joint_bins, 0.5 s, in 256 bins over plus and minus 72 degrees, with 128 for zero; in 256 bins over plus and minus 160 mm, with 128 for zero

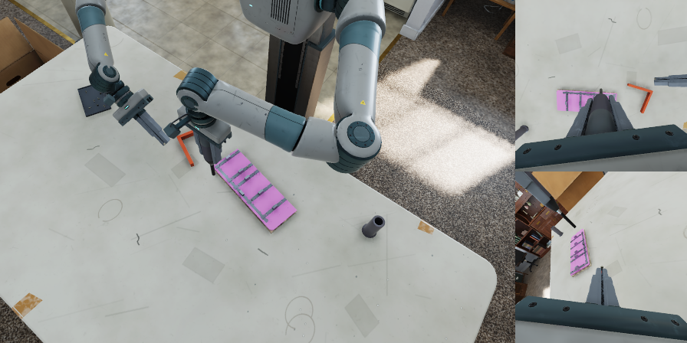R joints 65 49 -90 100 -60 38 -17, 563 -94 108, 0 80 -60, 65 -46 -61, 2. L joints 83 32 -77 108 -93 100 -106, 571 129 258, -1 0 -100, -1 -100 0, 37. Torso joints 745. Base. Camera 890 501 1056, -39 -26 -88, -60 80 3

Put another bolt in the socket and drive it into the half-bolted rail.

106 107 153 117 132 126 59 0 128 128 128 128 128 128 128 1 128 128 128 128
